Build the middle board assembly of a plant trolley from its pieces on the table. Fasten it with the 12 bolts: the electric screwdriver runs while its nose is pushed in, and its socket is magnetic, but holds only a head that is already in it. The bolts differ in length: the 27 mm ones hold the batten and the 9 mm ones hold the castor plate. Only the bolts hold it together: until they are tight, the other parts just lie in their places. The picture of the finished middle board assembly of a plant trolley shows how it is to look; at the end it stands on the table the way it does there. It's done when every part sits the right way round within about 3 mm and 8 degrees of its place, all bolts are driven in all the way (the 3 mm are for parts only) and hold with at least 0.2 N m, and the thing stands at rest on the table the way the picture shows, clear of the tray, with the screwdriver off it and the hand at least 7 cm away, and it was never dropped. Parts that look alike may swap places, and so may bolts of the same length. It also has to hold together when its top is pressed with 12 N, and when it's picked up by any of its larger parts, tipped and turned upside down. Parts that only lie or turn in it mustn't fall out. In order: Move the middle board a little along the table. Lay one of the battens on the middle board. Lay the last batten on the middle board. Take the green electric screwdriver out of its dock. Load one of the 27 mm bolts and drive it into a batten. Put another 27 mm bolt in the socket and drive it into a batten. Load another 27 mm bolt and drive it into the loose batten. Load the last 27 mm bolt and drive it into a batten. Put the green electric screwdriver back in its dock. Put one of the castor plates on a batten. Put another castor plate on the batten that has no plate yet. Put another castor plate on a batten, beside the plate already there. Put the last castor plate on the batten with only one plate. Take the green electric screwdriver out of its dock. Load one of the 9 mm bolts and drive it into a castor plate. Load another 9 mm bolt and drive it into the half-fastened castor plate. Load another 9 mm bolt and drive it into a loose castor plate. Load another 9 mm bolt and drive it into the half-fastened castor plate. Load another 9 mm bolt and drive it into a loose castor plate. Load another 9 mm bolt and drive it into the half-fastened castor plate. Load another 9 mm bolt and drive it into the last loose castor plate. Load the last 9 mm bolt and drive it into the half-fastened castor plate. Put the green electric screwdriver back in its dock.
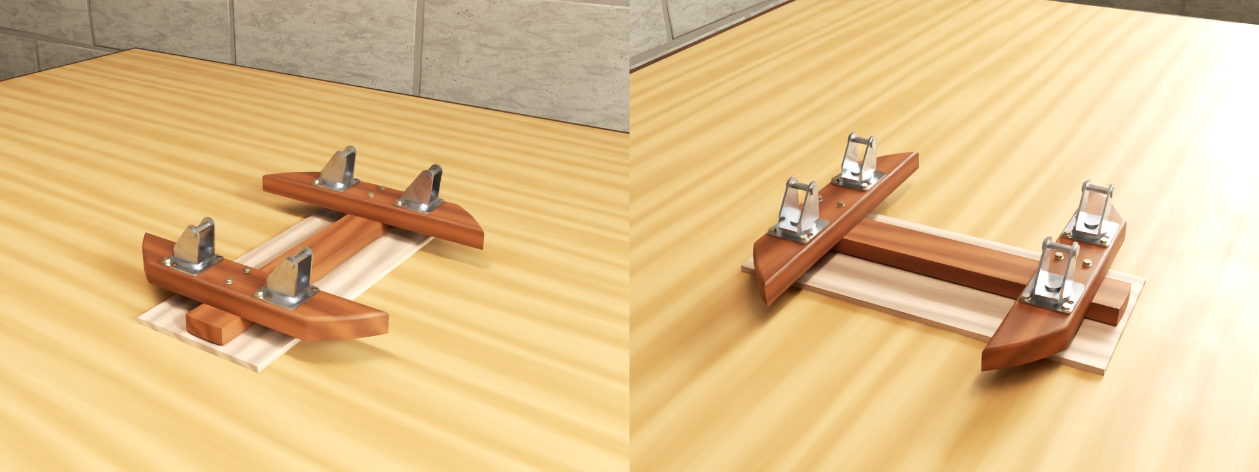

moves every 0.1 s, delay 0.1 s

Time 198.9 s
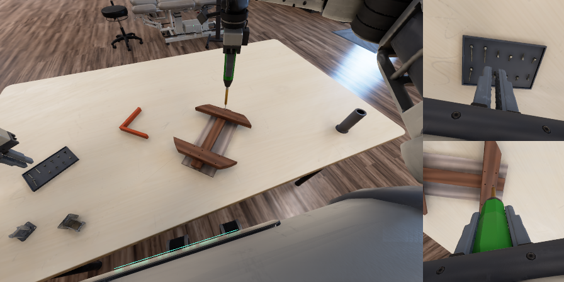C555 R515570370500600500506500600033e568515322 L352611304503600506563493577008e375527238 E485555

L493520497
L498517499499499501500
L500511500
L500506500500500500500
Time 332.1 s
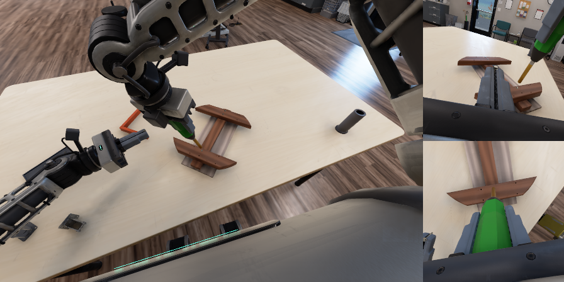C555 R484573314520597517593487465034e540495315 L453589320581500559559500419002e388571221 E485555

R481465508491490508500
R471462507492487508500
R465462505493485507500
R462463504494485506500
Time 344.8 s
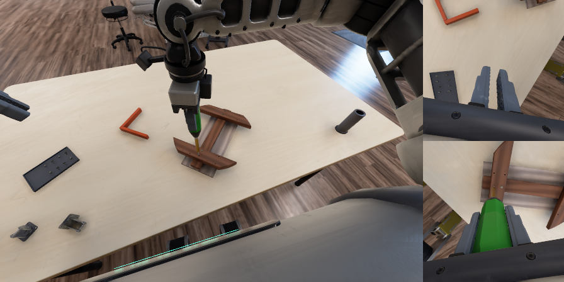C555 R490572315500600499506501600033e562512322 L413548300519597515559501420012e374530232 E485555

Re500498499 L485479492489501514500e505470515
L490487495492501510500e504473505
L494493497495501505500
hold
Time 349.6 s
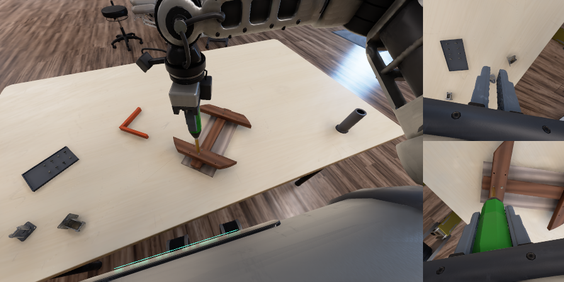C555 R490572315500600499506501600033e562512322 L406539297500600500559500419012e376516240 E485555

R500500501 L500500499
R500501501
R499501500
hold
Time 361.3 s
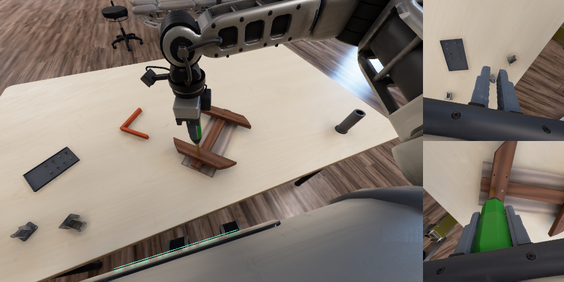C555 R489580314503600502503498600033e556515323 L406540297500600500559500419012e376517240 E485555

R483502489509500485500
R483504489510500485500
R483504489510500485500
R486501491508500488500
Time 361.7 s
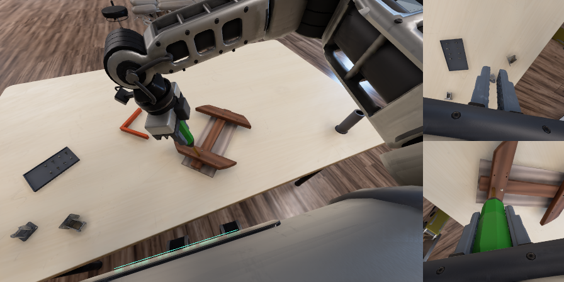C555 R483581310522596514501486599033e538512321 L406540297500600500559500419012e376517239 E485555

R492495495505500493500
R497493497502500497500
hold
R499499499
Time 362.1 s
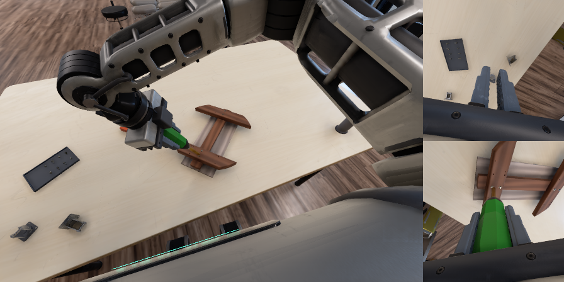C555 R479580308534592521499478597033e527511317 L406540297500600500559500419012e376517239 E485555

hold
hold
L500500500
hold
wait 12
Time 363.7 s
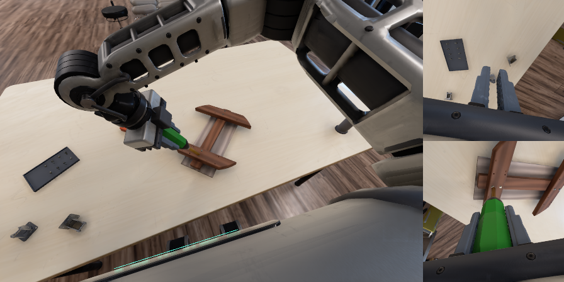C555 R478580307534592521499478597033e526511317 L406540297500600500559500419012e376517239 E485555

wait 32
R500498500
R502496501499500502500
R505492503497500504500
R510487506496500507500
R516484508495500509500
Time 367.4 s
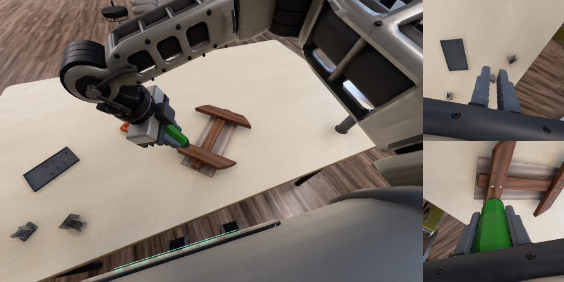C555 R480578308530594519499481598033e530511318 L406540297500600500559500419012e376517239 E485555

R524483510494500509500
R532484512494500507500
R540487513496500505500e555494502
R546491513498500503500
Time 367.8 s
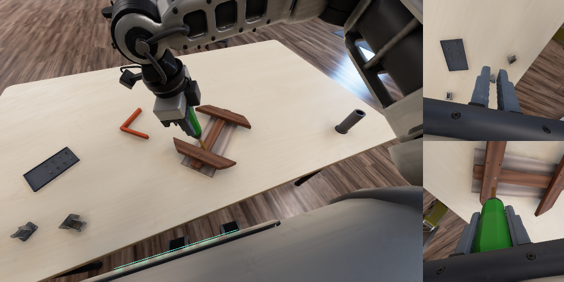C555 R494571314517598510501489599033e555508322 L406540297500600500559500419012e376517239 E485555

R549493513499500502500
R549494513499500502500
R550494513499500501500
R551494513499500501500
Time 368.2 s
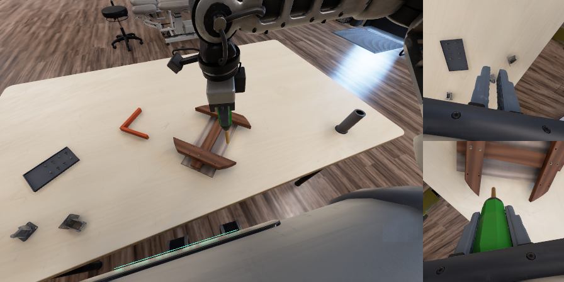C555 R515569320514599509502491600033e580509317 L406540297500600500559500419012e376517239 E485555

R551495514499500501500
R550495514499500501500e548506472
R550494513499500501500
R550493513499500501500
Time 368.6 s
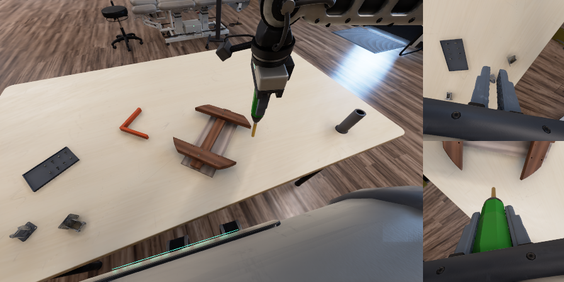C555 R534567325511599507502492600033e597511309 L406540297500600500559500419012e376517239 E485555

R550493514499500501500
R550494514499500501500
R550494514499500501500
R549494513499500501500
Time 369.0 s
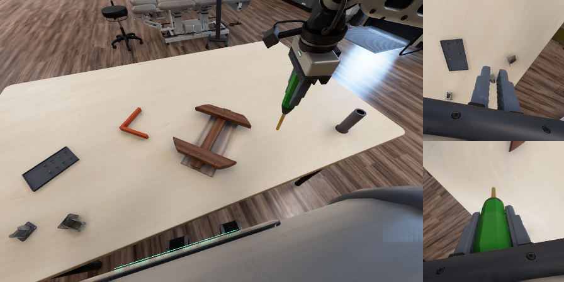C555 R556564331509599506502494600033e613517295 L406539297500600500559500419012e376517240 E485555

R549493513499500501500
R550493514499500501500
R551494514499499501500
R551495513499499501500
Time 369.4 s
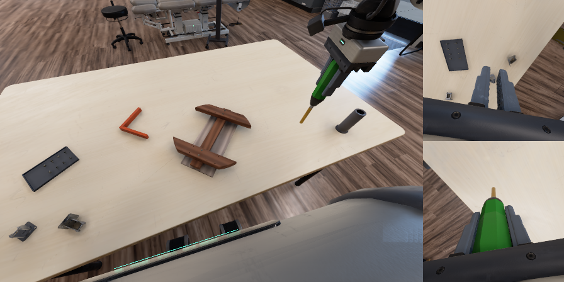C555 R578562337507600504502496600033e621521284 L406539297500600500559500419012e376517240 E485555

R550494513500500501500
R550493514500500501500
R550494514499500501500
R550494514499500502500
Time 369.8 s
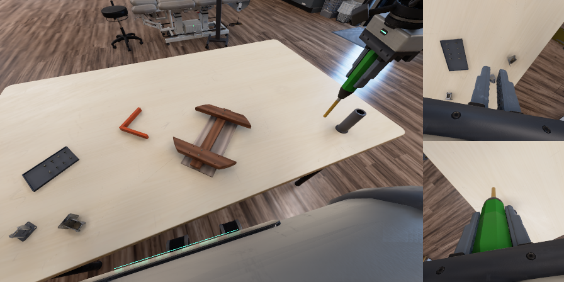C555 R600560343504600503501497600033e624524277 L406539297500600500559500419012e376517240 E485555

R549494513
R549494513499500501500e497493506
R548494514
R546495514500500501500
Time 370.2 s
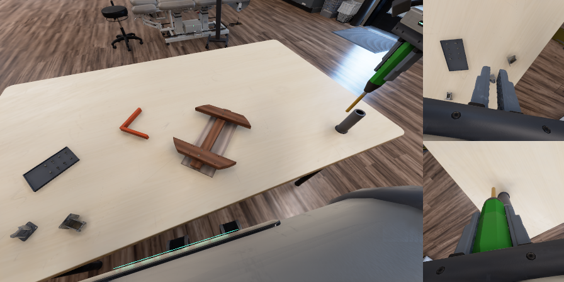C555 R625558350501600501501499600033e623522280 L406540297500600500559500419012e376516239 E485555

R539500512500500501500
R531504510
R520508508500499499500
R510510505
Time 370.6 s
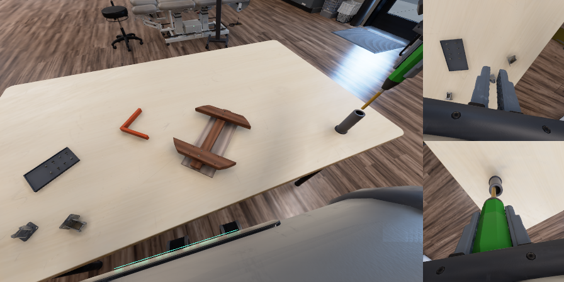C555 R638560353500600500501500600033e620522284 L406541297500600500559500419012e376517239 E485555

R503509503
R500506501500500500500
hold
hold
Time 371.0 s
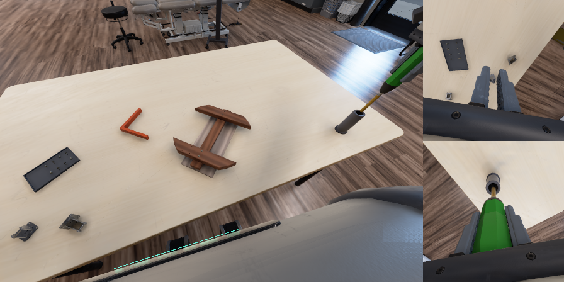C555 R640564354500600500501500600033e620522286 L406540297500600500559500419012e376517239 E485555

hold
hold
hold
R500499500
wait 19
R499499500
R499500499
R500503499
R500507499
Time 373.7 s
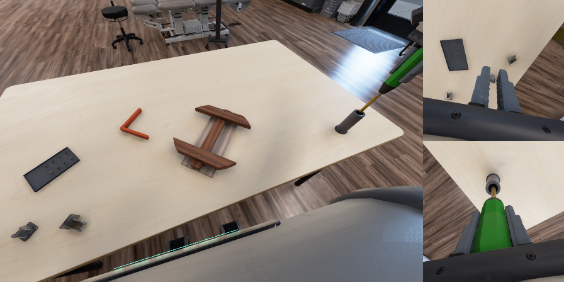C555 R640565354500600500501500600033e620523286 L406541297500600500559500419012e376517239 E485555

R500513499
R500517500
R500520499
R499522499
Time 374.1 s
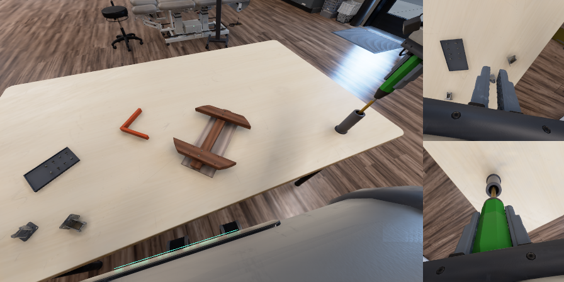C555 R640570354500600500501500600033e620524285 L406540297500600500559500419012e376517239 E485555

R499522500
R500522500
R500520500
R501518500
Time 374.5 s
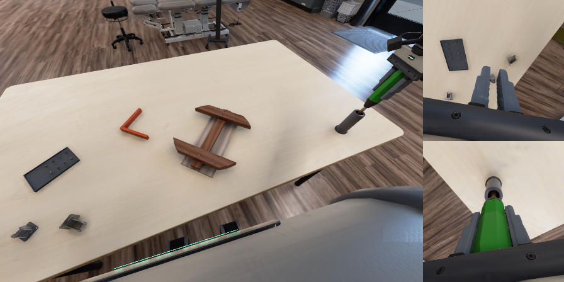C555 R640582354500600500501500600033e621526284 L406541297500600500559500419012e376517239 E485555

R500514500
R500510500
R500507500
R500505500
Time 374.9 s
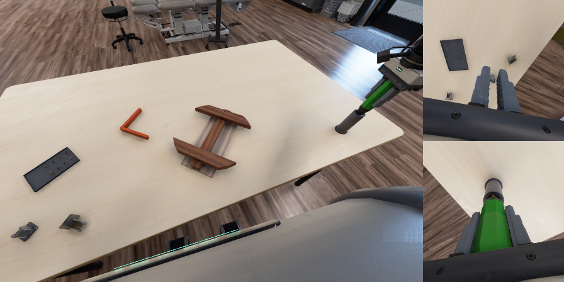C555 R640588354500600500501500600033e621527285 L406540297500600500559500419012e376517239 E485555

R499503500
R499501500
hold
hold
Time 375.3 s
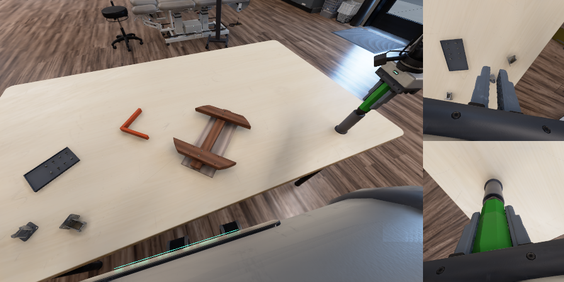C555 R640590354500600500501500600033e621527285 L406541297500600500559500419012e376517239 E485555

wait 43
R500501500500500501527
hold
R500501500500500500500
hold
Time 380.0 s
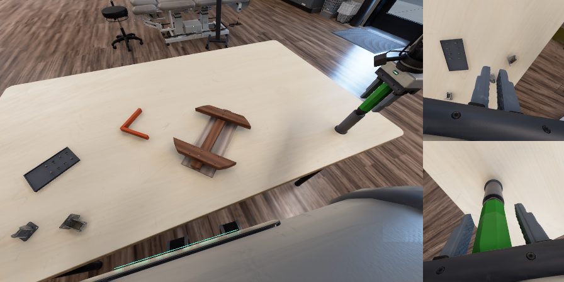C555 R640590354499600500501500600060e620528285 L406541297500600500559500419012e376517239 E485555

hold
R500498499
R500494499
R500486500
R500479500
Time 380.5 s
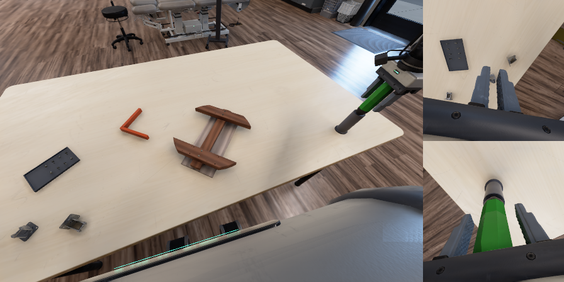C555 R640588354500600500501500600060e621527284 L406541297500600500559500419012e376517239 E485555

R500472500
R501467500
R501465500
R500464500
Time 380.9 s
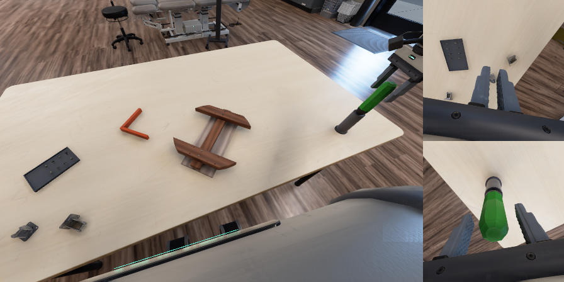C555 R640577354500600500501500600060e621525284 L406541297500600500559500419012e376517239 E485555

R500465500
R500468500
R500476501
R500483501
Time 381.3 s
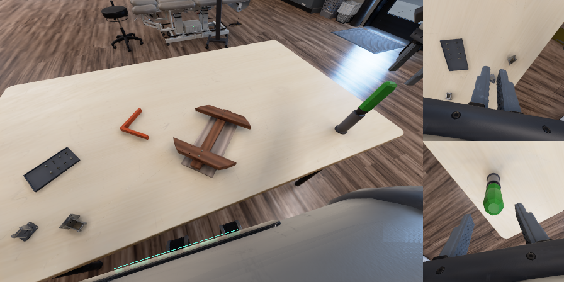C555 R640562354500600500501500600060e620522286 L406541297500600500559500419012e376517239 E485555

R500490500
hold
hold
hold
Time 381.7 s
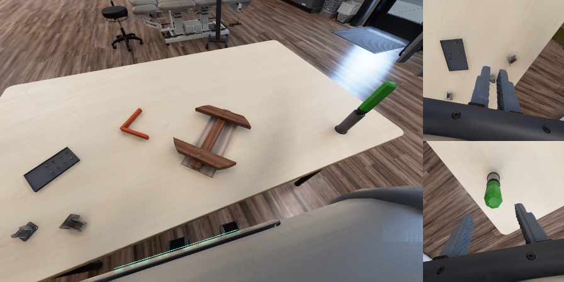C555 R640557354500600500501500600060e619521288 L406541297500600500559500419012e376517239 E485555

hold
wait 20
B494500500
B481500500
B467500500
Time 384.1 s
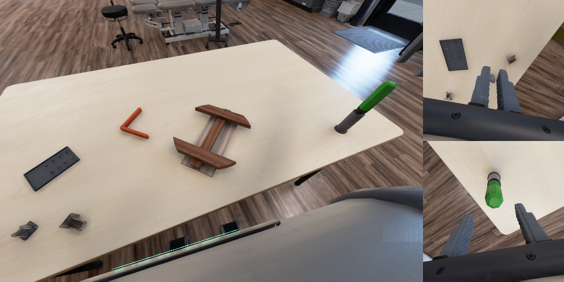C555 R640558352500600500501500600060e619521285 L407541295500600499559499419012e377517237 E485555

B455500500
B446500500
B441500500
B439500500
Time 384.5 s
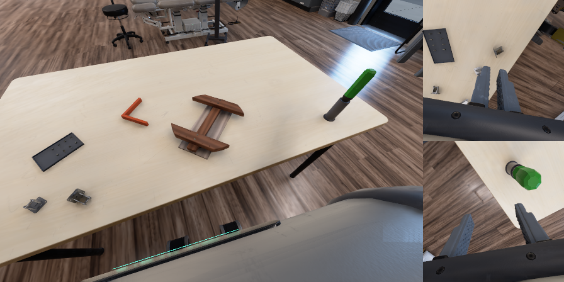C556 R640559347500600500503500600060e617522284 L405542295500600500557499418012e373518241 E485555

B441500500
R500500501 B447500500
B456500501
B468500501
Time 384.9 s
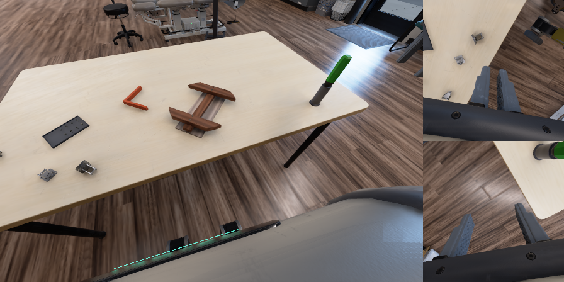C555 R641559349500600500502500600060e618523283 L406542294500600500558500418012e376519237 E485555

B482500500
B497500502
R495501506499499500500 L497501499500499500500 B512500513
R486501516499497500500 L492501492500497500500 B527501529
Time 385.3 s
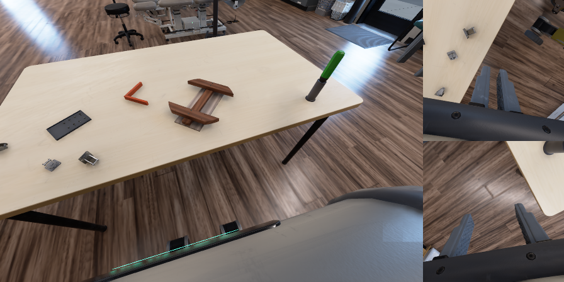C556 R640558352499600501501500600060e619522285 L406541295500600500559500419012e376518238 E485555

R475500526500495500500 L486501484500495500500 B540502545
R470500530500494499500e483492523 L485502480499494500500e495500475 B551502556
R473500527500494499500 L488501481499494500500 B557503563
R480500520500496500500 L491500486500495500500 B558503565
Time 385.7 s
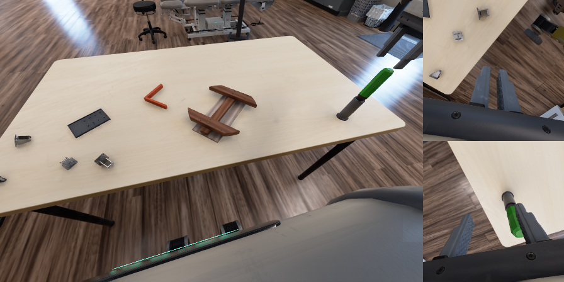C555 R624558370500600500491500600060e611519295 L397541291500600500566500425012e372518233 E485555

R488500511500498500500 L494500491 B555503562
R498499501 L499500498 B547503554
R510500490500502500500 L504499506500502500500 B536502541
R520499479501504500500 L508499513500504500500 B522501525
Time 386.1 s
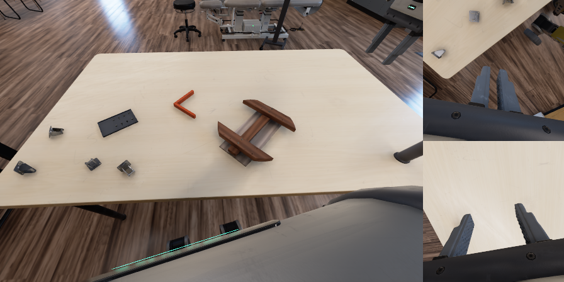C555 R622556370500600499489501599060e607517301 L397539287500600500568500427012e372517226 E485555

R528499472501506500500 L513499518500506500500
R531500469500506501500 L516499520500506500500
R525500475500505501500 L514499516500505500500
R513500487500503500500 L507500510500503500500
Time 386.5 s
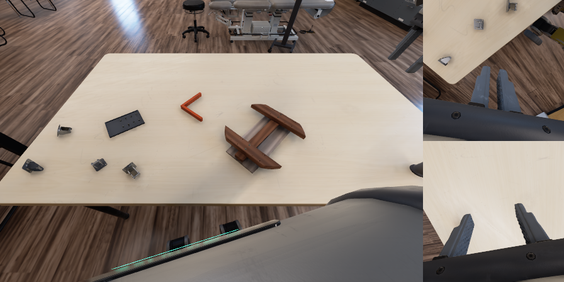C555 R637561356499600500500500600060e616523290 L404543298500600500560500420012e374520240 E485555

R504500496 L502501505
hold
hold
R500500500
hold
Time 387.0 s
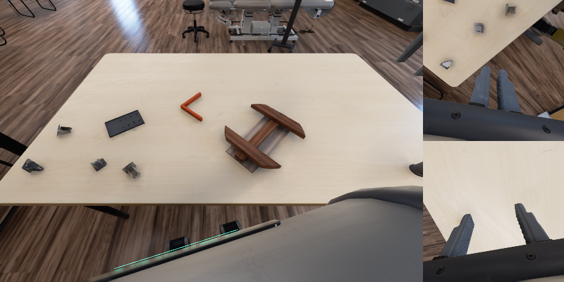C555 R638561355500600500501500600060e616524289 L404544299500600500559500419012e374519241 E485555

L500500500
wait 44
L500500500500500500540
L501504500500502500540
L503510501500506500531e500498497
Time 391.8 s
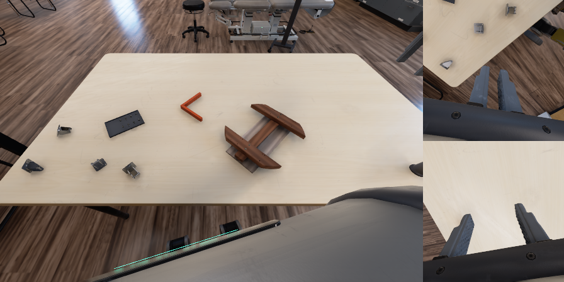C555 R638561355500600500501500600060e616524289 L404544299500600500559500419029e374519241 E485555

L507520503500512501500
L511528504500517501500
L515538505500522501500
L517545505500526501500
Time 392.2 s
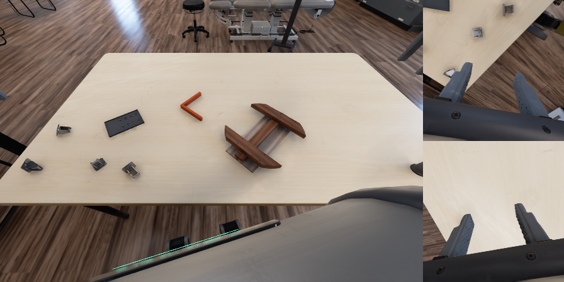C555 R638560355500600500501500600060e616523289 L408553300499600500541500409060e374521242 E485555

L518549506500528501500e500512506
L517549507501529501500
L517549507501529501500
L517550507500528501500
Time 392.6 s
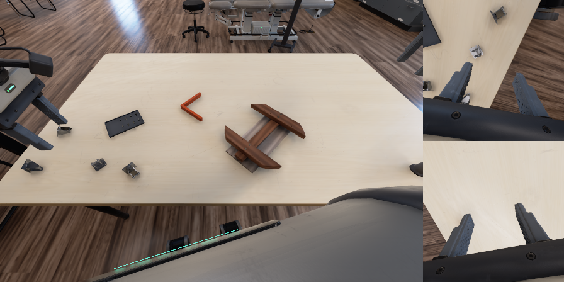C555 R638560355500600500501500600060e616524289 L415572303497600501505501400060e374526244 E485555

L517549507500528502500
L517549508501528501500
L517548507501527501500
L515547506501525501500
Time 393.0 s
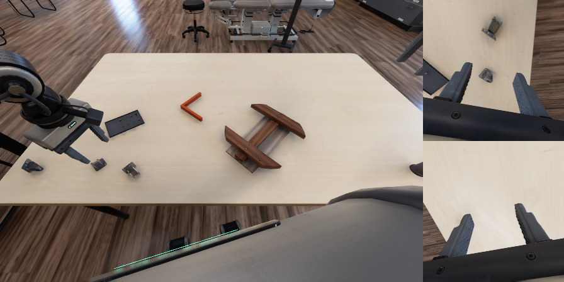C555 R638560355500600500501500600060e616524289 L422594306496600502463501407060e377534251 E485555

L512541504500520501500
L509533503500514501500
L506523502501508500500
L503515500501504500500
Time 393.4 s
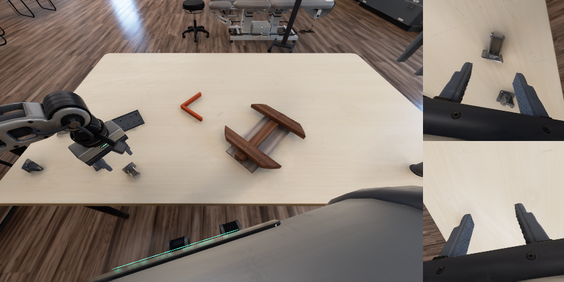C555 R638560355500600500501500600060e616524289 L428613308495600504436500423060e381543257 E485555

L500507499500501500500
hold
L500500500
hold
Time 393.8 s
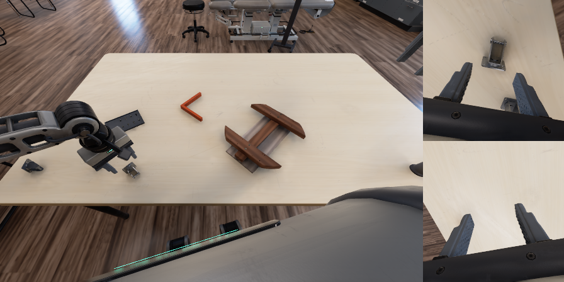C555 R638560355500600500501500600060e616524289 L428616308495600504435500424060e381544257 E485555

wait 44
L500501500
L500503500
L500507500
L500512500
L500516500
